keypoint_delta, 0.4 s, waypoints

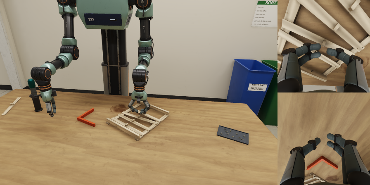R -483 535 852, 2 100 3, -31 -2 95, 16, tips 0 -17 145, 12 16 147, -12 16 147. L 8 560 902, 0 100 0, -99 0 10, 13, tips 0 15 130, 12 -15 130, -12 -15 130. Base. Camera 605, 0 43 90, 100 -1 0

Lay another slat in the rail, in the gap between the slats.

R500500500501500496498500504t500499500i500499501m500500500 L501529501503500496495500498t500500500i500500500m500500501 B500500500
